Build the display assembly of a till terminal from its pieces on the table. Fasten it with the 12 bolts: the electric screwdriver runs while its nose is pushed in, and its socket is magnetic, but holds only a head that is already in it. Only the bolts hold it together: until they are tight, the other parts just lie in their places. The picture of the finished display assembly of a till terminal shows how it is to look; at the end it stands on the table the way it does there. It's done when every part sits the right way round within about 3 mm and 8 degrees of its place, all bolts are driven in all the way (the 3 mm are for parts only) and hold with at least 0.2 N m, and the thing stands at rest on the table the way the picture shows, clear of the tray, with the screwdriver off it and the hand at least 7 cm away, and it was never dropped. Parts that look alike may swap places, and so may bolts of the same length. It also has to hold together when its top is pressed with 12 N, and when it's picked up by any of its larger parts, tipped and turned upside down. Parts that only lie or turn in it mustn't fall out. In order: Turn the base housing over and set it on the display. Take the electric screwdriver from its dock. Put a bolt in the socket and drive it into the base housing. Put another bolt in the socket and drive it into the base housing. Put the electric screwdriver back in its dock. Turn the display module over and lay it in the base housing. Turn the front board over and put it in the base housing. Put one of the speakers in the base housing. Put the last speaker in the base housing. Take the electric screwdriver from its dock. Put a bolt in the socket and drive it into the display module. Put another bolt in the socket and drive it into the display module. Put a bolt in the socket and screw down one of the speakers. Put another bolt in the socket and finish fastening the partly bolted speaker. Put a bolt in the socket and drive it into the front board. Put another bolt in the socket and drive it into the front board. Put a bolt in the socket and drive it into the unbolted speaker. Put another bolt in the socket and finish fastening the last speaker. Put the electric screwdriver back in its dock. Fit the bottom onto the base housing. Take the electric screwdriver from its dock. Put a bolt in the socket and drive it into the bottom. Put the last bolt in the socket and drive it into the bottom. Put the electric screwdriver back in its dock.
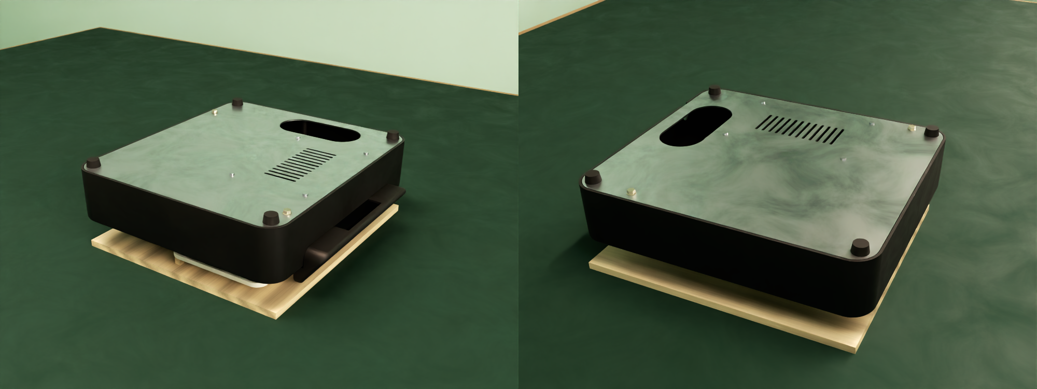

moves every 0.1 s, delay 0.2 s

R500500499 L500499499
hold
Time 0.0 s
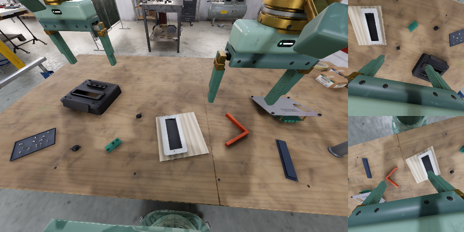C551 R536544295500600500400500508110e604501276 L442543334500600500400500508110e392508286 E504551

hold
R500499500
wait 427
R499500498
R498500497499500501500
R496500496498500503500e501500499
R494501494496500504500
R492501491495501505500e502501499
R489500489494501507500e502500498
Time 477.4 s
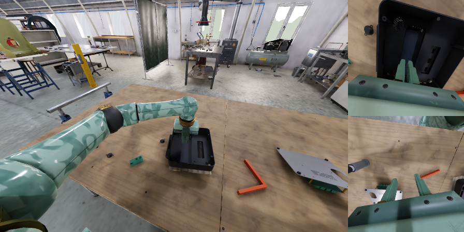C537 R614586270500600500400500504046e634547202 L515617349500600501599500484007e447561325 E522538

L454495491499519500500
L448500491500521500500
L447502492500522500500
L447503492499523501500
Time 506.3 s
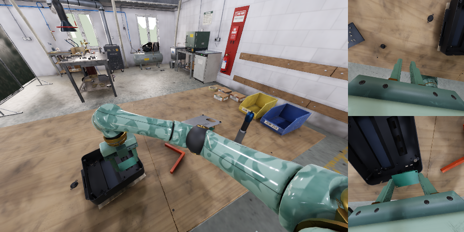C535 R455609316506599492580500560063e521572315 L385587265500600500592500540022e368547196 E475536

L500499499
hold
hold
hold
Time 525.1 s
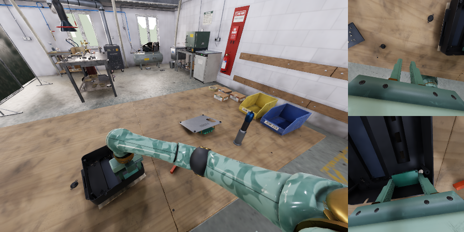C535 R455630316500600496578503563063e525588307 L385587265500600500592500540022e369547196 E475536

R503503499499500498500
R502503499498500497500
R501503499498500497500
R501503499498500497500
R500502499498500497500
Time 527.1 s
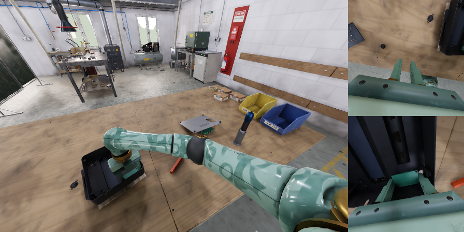C535 R455630316507599492578500563063e523579312 L385587265500600500592500540022e368547196 E475536

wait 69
R501502499500500499514
R501502499500500499504
hold
R500499500
hold
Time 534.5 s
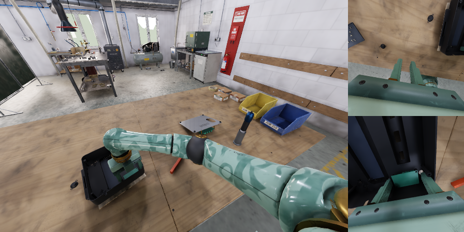C535 R455631316508599492578499563070e522579311 L385587265500600500592500540022e368547196 E475536

hold
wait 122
E502500
E517503
E545507
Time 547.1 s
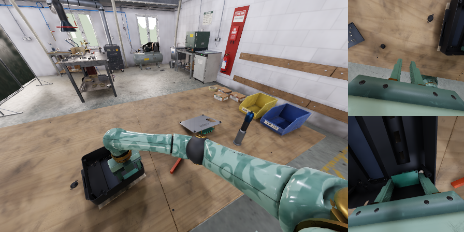C535 R455631316508599492578499563067e522579311 L385587265500600500592500540022e368547196 E475536

E579512
E610516
E633519
E647521
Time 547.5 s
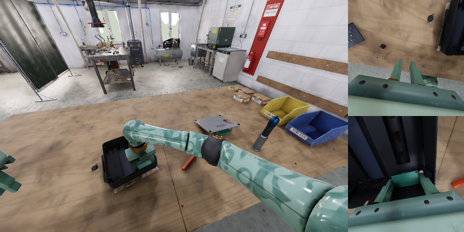C537 R474630324506599491589499546067e539578305 L395586288500600500598500521022e365546224 E487538

E648522
E637520
E614517
E583512
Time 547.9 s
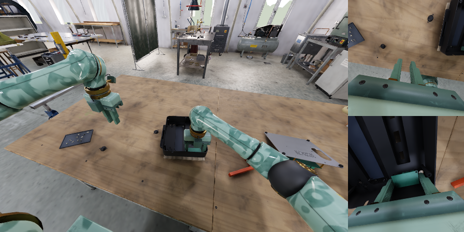C542 R533628323500599489599499486067e576576270 L448584339500600500592500461022e387544304 E522543

hold
hold
hold
hold
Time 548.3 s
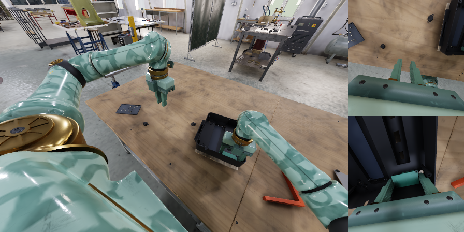C545 R563627306496599490589499453067e586575243 L489583350500600500573500432022e419543339 E542546

hold
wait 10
L500500499500499500512
R500498499 L502501500500497500500
R500495499 L504504501500493500519
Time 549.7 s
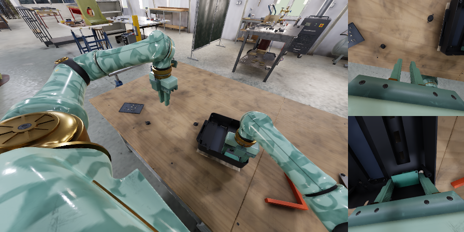C545 R564627306496599490588499452067e586575241 L491583351500600500572500431022e421543340 E543546

R499487499 L509508502500484500500
R498478499 L514513504500473500500
R500468498 L519516506500465500500
R503460497 L523517507500459500500e521502508
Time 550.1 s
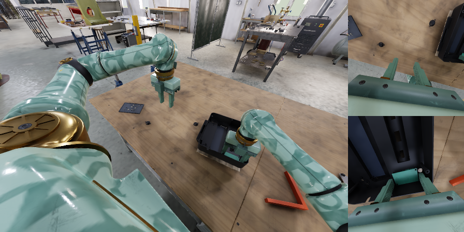C545 R564624305496599490588499452067e587574242 L494586351500600500583500444042e422544340 E543546

R508461490500501500500 L525518507500456500500
R514467482501502500500 L526519508501455500500
R522475472501503500500 L526520507501455500500
R528481464500504500500 L526519507501455500500
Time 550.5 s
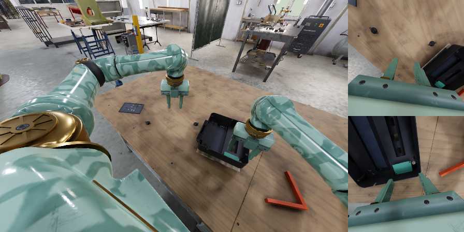C545 R566608302496600491587499451067e593565241 L503594355500600499600500502042e431546344 E543546

R531486459500504500500 L525519507500456500500
R531488459501504500500 L525519507500456500500
R531488459501504499500e526494458 L525518508501455499500
R531488458500504499500 L526518508501455499500
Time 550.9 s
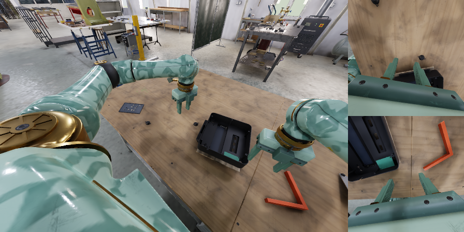C545 R578601287496600493585500447067e606559228 L514603358499600499578501563042e442548346 E543546

R531488456500504500500 L523516508501460500500
R532488456500504500500 L519513507501467500500
R532489456500504499500 L513509505501476499500
R531489456501504499500 L508506504500486499500
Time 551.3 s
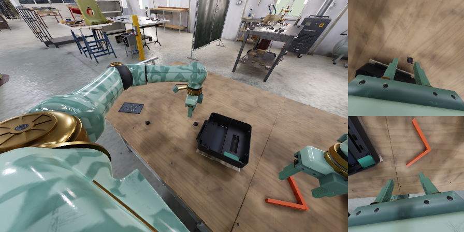C545 R591595270497600496581500442067e616556208 L524610361499600500527501596042e453550347 E543546

R531489455501504499500 L504503502500494499500
R532490455500504499500
R532490456500504500500
R530488456501504500500 L499499500500500500500
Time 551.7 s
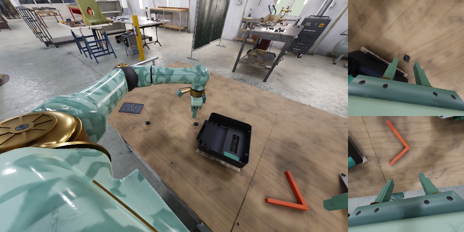C545 R604591251498600498578500437067e620552186 L528613362500600500508500600042e457551347 E543546

R528488458501504499500
R524489463500504499500
R519492472
R513495482500502500500
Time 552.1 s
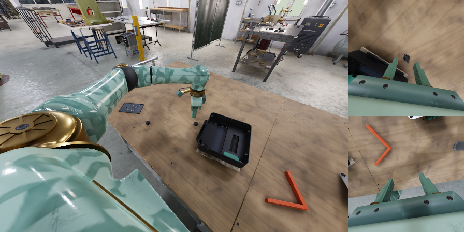C545 R616586234499600500574501433067e618548165 L528612362500600500508500600042e457551347 E543546

R508498490
hold
hold
hold
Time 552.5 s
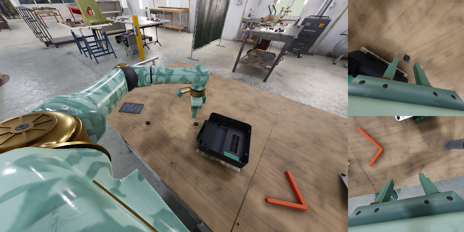C545 R621584227499600500572501431067e615546157 L528612362500600500508500600042e457551347 E543546

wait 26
L500500500
L502504501
L505510502
L508519503
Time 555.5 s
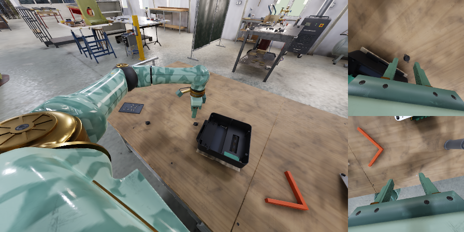C545 R621584227499600500572501431067e615546157 L528613363500600500508500600042e457551347 E543546

L510528502500501500500
L509534502
L507536502
L503532501
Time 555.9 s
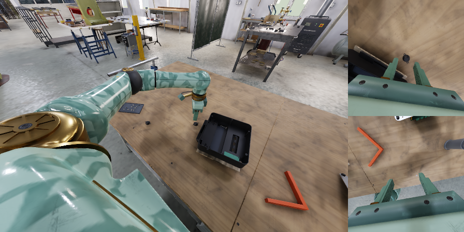C545 R621584227499600500572501431067e615546157 L531620364500600499509501600042e461555346 E543546

L500525500
L500515500
L501508501
hold
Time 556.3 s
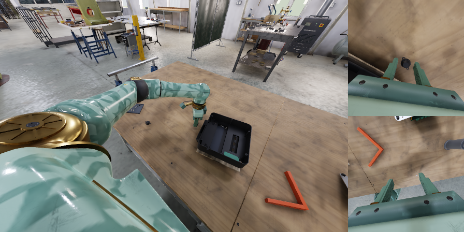C545 R621584227499600500572501431067e615546157 L533634364500600499509501600042e465562344 E543546

hold
hold
hold
hold
hold
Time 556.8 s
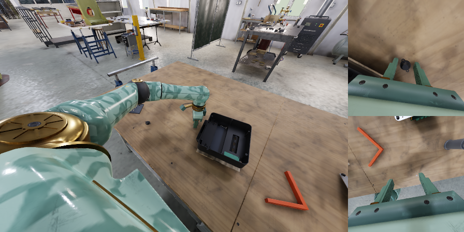C545 R621584227499600500572501431067e615546157 L533636364500600500509500600042e466563343 E543546

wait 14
L500500500500500500460
L500500500500500500460
L500500499500500500473
hold
hold
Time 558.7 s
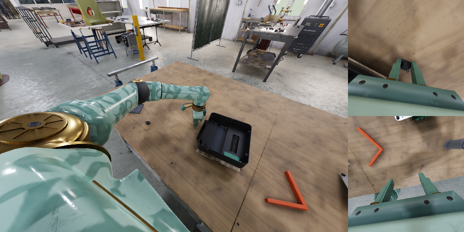C545 R621584227499600500572501431067e615546157 L533636364500600500509500600027e466563343 E543546

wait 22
L499498500
L499496500
L499491500
L499480500e497487504
L499470499500502500500
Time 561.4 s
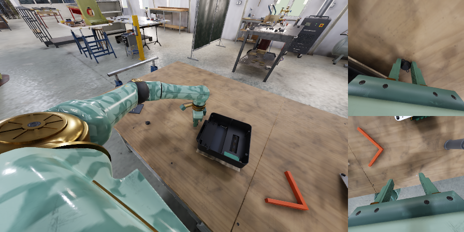C545 R621584227499600500572501431067e615546157 L533635364500600500509500600027e466563343 E543546

L500462496500507500500
L501460491500515500500
L501462485500526500500
L502467479500535501500
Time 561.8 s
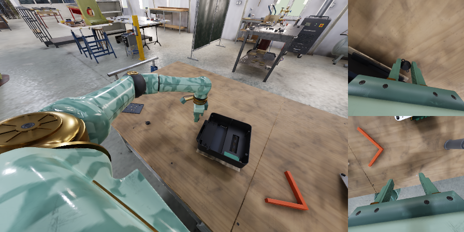C545 R621584227499600500572501431067e615546157 L533622363500600500516500599027e464557345 E543546

L503472475499541501500
L505475474499544501500
L505479474499545500500
L505483474500545500500
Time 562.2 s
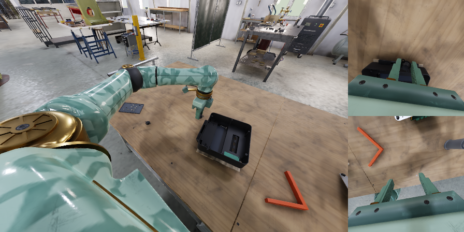C545 R621584227499600500572501431067e615546157 L534609355500600500564500577027e462552346 E543546

L505487474500545500500
L504490474500545500500
L504493474499545500500
L504496474499545500500
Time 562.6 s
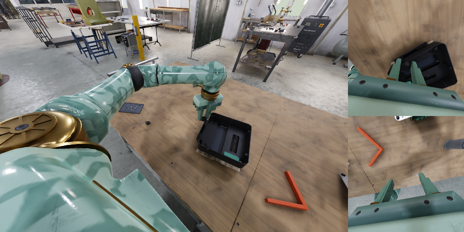C545 R621584227499600500572501431067e615546157 L536602344500600500598500521027e463551346 E543546

L504500474500544500500
L503503475500544500500
L503506475500543500500
L503509476499540500500
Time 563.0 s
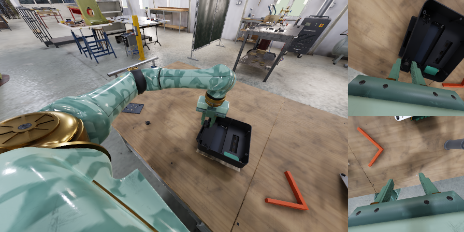C545 R621584227499600500572501431067e615546157 L538601333500600500590500456027e466553346 E543546

L504513481500532500500
L503516487500522500500
L502515493500512499500
L500511497
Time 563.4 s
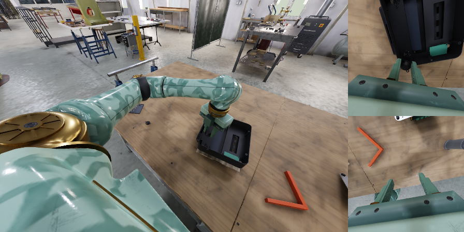C545 R621584227499600500572501431067e615546157 L539606324499600500555500417027e470559344 E543546

L500506499500501500500
hold
hold
hold
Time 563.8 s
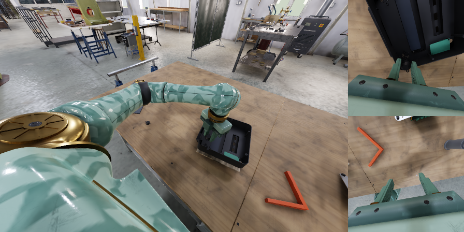C545 R621584227499600500572501431067e615546157 L540610323500600500549500413027e471564342 E543546

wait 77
L499502500500501501500
L499507499501501502500
L499514499501501503500
L500520499501501503500
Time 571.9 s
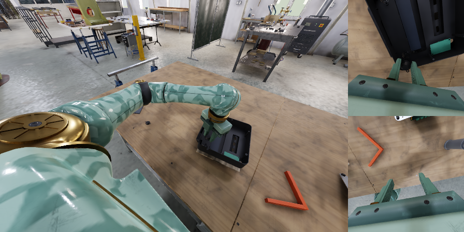C545 R621584227499600500572501431067e615546157 L540611323499600500548501412027e471564342 E543546

L501524499
L502525499
L500521499500501500500
L498516500
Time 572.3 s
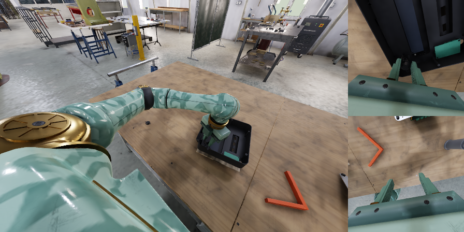C545 R621584227499600500572501431067e615546157 L540620323495600501547503412027e472568340 E543546

L498510500
L499506501
L499503500
hold
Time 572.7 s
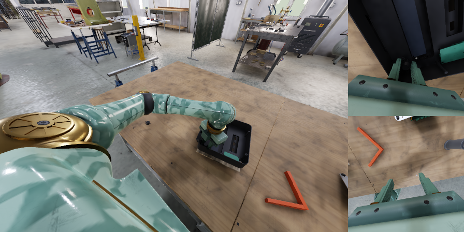C545 R621584227499600500572501431067e615546157 L540626323495600501547503412027e472573338 E543546

hold
L500499500
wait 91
L499500500500500500509
hold
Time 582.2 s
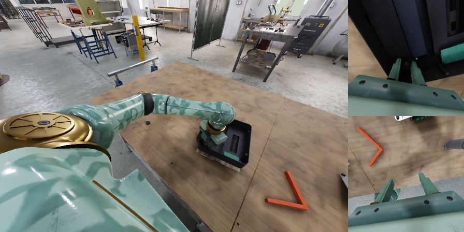C545 R621584227499600500572501431067e615546157 L540627323495600501547503412027e472573338 E543546

L500501501
L500501501
L500501500
L500501500
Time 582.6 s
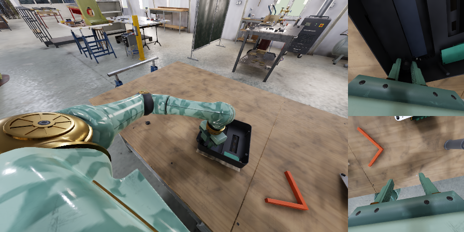C545 R621584227499600500572501431067e615546157 L540627323495600501547503412027e472573338 E543546

L499501500
L499501500
hold
L499500500500500500509
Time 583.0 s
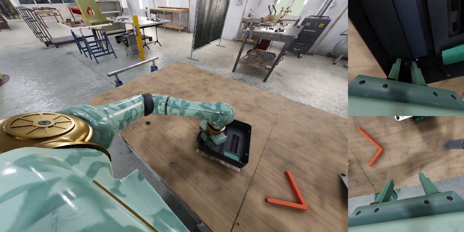C545 R621584227499600500572501431067e615546157 L540627323495600501547503412028e472574338 E543546

L499500499
hold
L499500498
L499501498
L498501499
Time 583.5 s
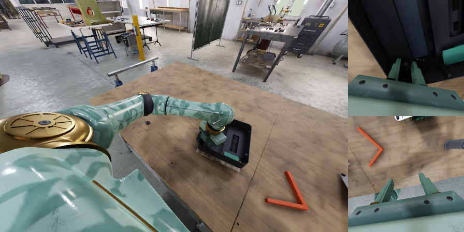C545 R621584227499600500572501431067e615546157 L539628323495600501547503412028e471574338 E543546

hold
L497501499
R499499499
L498501499
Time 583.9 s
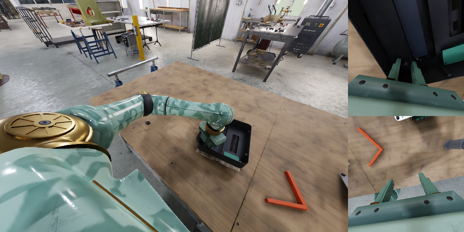C545 R621585227499600500572501431067e615546157 L539628323495600501547503412028e471574338 E543546

L499502499
L500502499
hold
L500502498
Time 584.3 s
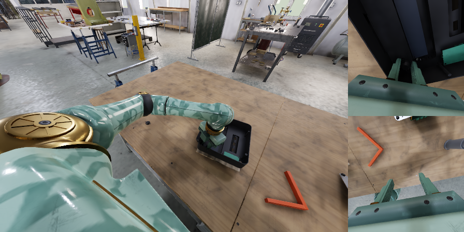C545 R621584227499600500572501431067e615546157 L539628323496600501547503412028e471574338 E543546

hold
hold
hold
L499503499
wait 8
L499503499500500501515
L499503499500500501503
hold
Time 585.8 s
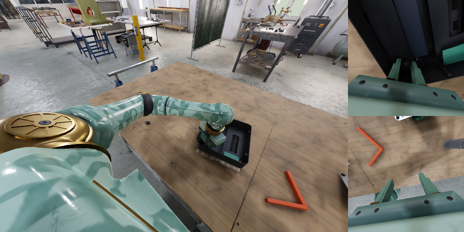C545 R621584227499600500572501431067e615546157 L539628323496600501547503412028e471574338 E543546

hold
hold
hold
hold
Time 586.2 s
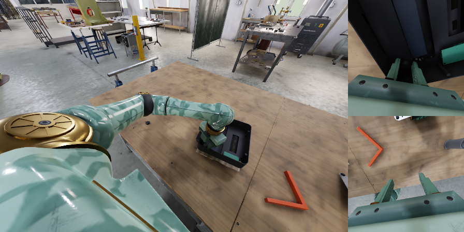C545 R621584227499600500572501431067e615546157 L539628322495600501546503411031e471574338 E543546

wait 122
L499501501
L499498501
L499492501
L499482501
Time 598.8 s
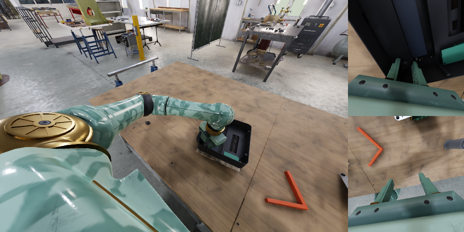C545 R621584227499600500572501431067e615545157 L539628322495600500547503412031e471574338 E543546

L498473501501499500503
L497465501501498500500
L492465503500493500507
L482471508500485500500
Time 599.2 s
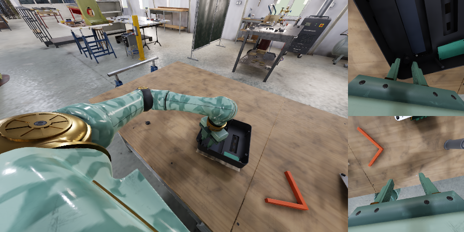C545 R621584227499600500572501431067e615545157 L539619323495600502548504412034e471569340 E543546

L472480514500475500503e471483509
Re500504501 L465489518501466499500
L459496521501460499500
L455501523501458500500
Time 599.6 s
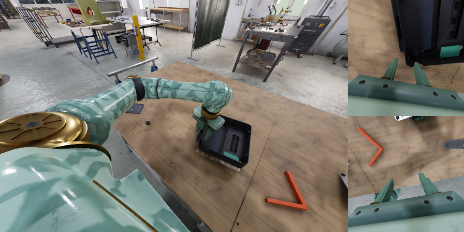C545 R621585227499600500572501431067e615546157 L530609327496600501569504428042e465560344 E543546

R500499500500500499500 L452503524501457500500
L450504523501457500500
L450503521501457499500
L452502521501457499500
